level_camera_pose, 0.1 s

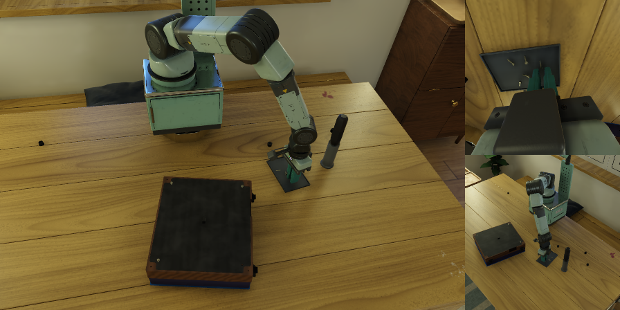R 249 949 793, 3 100 1, 43 0 -90, 11. Camera 973, 3 73 68, 100 -5 0
R562737448503600501543500410011

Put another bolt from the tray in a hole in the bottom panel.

R562738448
